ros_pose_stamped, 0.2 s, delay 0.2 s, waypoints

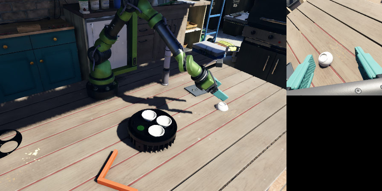R 477 327 142, 39 70 -60, 82 -56 -13, 80. Camera 861 -393 590, -66 51 -55, 59 80 4
pose: {position: {x: 0.4774, y: 0.3268, z: 0.1421}, orientation: {x: -0.805, y: -0.389, z: -0.366, w: 0.259}}
gripper: {position: 0.0800}

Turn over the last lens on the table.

pose: {position: {x: 0.4657, y: 0.3687, z: 0.1362}, orientation: {x: -0.757, y: -0.441, z: -0.395, w: 0.277}}
